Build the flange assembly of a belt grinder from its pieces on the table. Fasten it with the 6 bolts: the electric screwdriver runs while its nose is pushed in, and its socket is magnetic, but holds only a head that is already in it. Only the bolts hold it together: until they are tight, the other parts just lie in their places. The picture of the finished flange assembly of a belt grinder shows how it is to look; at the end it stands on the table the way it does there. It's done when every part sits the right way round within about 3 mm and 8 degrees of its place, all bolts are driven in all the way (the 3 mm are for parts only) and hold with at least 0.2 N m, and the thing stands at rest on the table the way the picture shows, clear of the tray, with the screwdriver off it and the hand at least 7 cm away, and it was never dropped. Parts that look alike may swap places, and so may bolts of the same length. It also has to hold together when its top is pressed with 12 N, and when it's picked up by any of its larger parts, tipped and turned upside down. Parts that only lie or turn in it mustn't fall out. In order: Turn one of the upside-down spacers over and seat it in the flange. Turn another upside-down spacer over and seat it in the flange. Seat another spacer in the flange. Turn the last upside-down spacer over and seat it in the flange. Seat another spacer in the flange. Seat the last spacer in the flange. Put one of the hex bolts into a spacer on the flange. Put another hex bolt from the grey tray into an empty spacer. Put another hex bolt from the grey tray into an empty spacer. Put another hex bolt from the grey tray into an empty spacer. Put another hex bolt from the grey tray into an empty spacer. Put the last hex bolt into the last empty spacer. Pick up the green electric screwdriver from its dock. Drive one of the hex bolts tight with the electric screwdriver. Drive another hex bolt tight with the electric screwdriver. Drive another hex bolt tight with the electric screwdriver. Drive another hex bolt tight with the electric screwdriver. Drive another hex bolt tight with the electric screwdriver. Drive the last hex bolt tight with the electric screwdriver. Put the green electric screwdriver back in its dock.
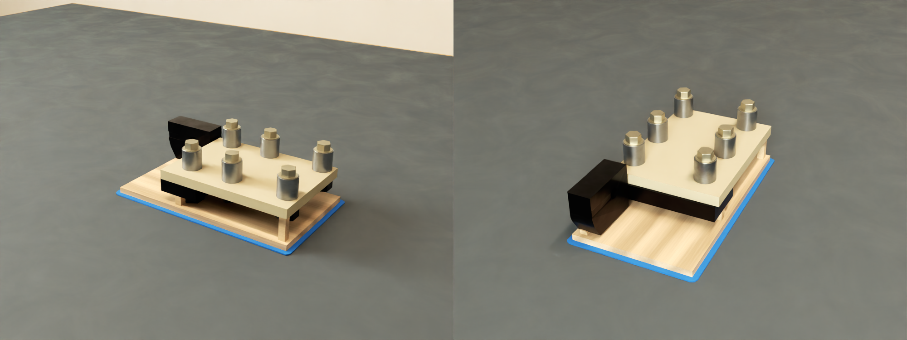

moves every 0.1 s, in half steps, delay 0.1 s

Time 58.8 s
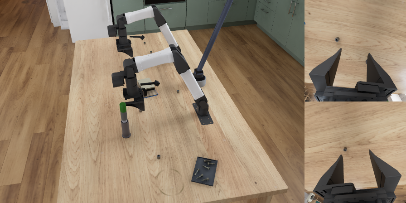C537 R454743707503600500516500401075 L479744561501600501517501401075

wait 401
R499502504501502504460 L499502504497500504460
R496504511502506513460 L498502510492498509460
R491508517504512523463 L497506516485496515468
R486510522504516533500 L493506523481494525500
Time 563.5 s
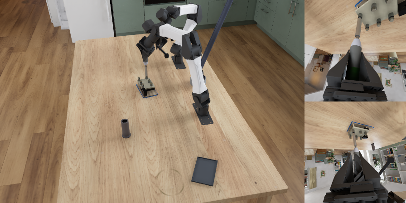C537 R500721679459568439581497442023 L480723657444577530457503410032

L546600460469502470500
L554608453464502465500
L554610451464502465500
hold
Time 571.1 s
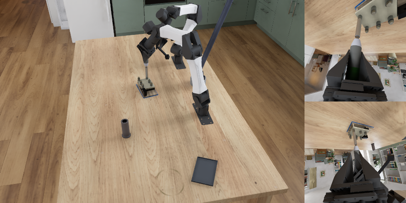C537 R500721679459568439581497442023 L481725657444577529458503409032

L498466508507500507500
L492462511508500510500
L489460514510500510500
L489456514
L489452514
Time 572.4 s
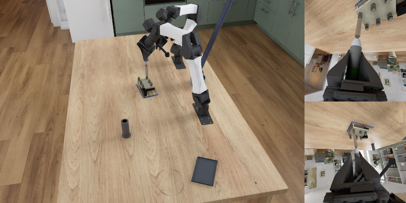C537 R500721679459568439581497442023 L480721656443578528458502409032

hold
hold
hold
hold
hold
hold
hold
hold
hold
hold
hold
hold
hold
hold
hold
hold
hold
hold
hold
hold
hold
hold
hold
hold
hold
hold
hold
hold
hold
hold
hold
hold
L490470510
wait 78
L490470510
L482460507
L473448501507500507500
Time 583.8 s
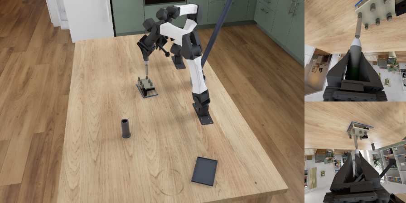C537 R500721679459568439581497442023 L480720656443578528458502409032

L452444497507504507500
L433452489507508507500
L426474484506508509500
L436494485506506509500
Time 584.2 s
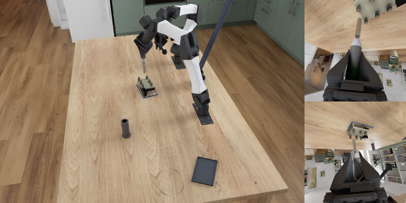C537 R500721679459568439581497442023 L475715655445578530456503410032

L454496493508504510500
L472488499510504512500
hold
L489476504
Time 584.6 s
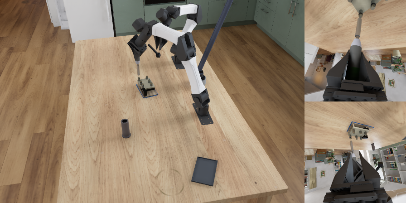C537 R500721679459568439581497442023 L467718651445577532453503412032

L489464506
hold
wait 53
L488464508
L488470510510498510500
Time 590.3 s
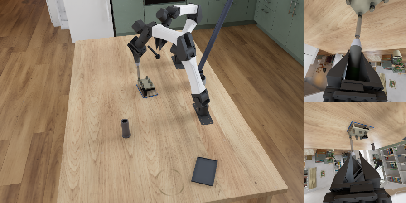C537 R500721679459568439581497442023 L467720651445578531453502412032

L488474510
L486474509
L486476509
L488474510
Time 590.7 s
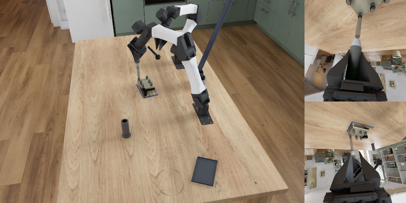C537 R500721679459568439581497442023 L467721651445578531453503412032

hold
L486472508
hold
L490468510508500510500
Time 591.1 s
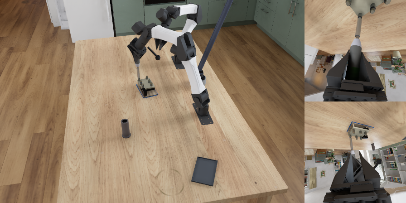C537 R500721679459568439581497442023 L467722651445578531453502412032

hold
L486466508
hold
hold
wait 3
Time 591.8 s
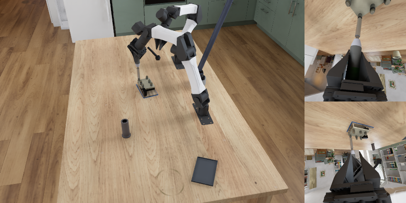C537 R500721679459568439581497442023 L467722651446578531453502412032

hold
hold
hold
hold
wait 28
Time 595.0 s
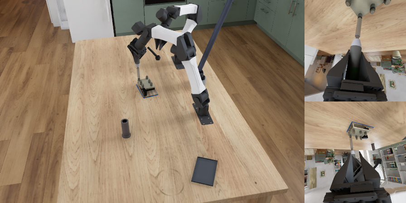C537 R500721679459568439581497442023 L467722651446578531453502412032

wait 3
L486464509510498510500
L484462511512498512500
L485462513
L486466511
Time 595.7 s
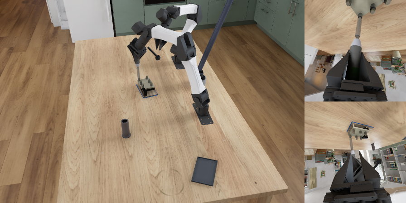C537 R500721679459568439581497442023 L467722652445577532453503412032

L486470508508498510500
L488472510
hold
L486472509
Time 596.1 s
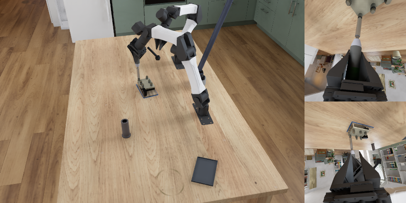C537 R500721679459568439581497442023 L467722652445578531453503412032

L486474509
L484476509
L493490507505500505500
L508516500497502495500
L522546492489502486500
L535576478480502476500
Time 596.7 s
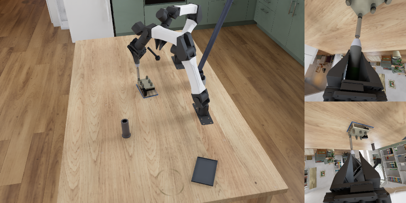C537 R500721679459568439581497442023 L467723652446578532453503412032

L547598468474502468500
L555610460468502463500
L559612456467502461500
L559614456
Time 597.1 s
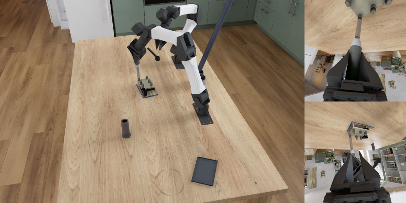C537 R500721679459568439581497442023 L467724652446578531452503412032

L559614456
L559614456
hold
hold
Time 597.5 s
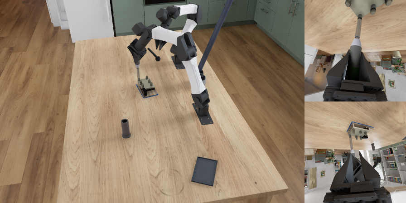C537 R500721679459568439581497442023 L468725652446578532452503412032

L559614456
hold
L559614456
hold
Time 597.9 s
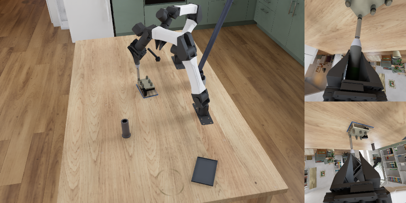C537 R500721679459568439581497442023 L468725652446578532452503412032

hold
L559614456
hold
L559614456
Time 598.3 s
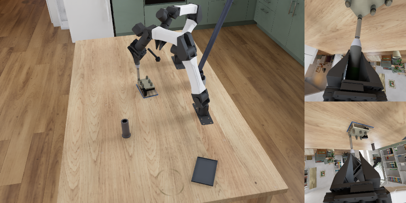C537 R500721679459568439581497442023 L468725652446578532452503412032

L559614456
L559614456
L559614456
L559614456
